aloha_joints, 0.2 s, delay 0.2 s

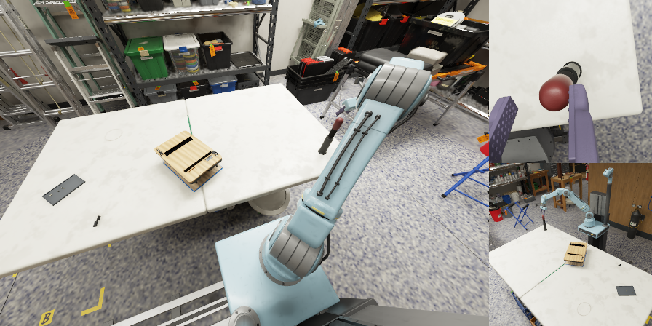R joints 56 39 -3 74 13 65 89, 466 -511 270, 47 -1 -88, -2 -100 0, 46. Torso joints 487. Base. Camera 11 159 708, 59 -21 -78, -34 -94 0
[0.981, 0.682, -0.059, 1.284, 0.232, 1.140, 1.561, 0.64, 0.487, 0.000, 0.000, 0.000]

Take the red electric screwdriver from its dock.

[0.984, 0.690, -0.057, 1.301, 0.248, 1.113, 1.553, 0.64, 0.487, 0.000, 0.000, 0.000]
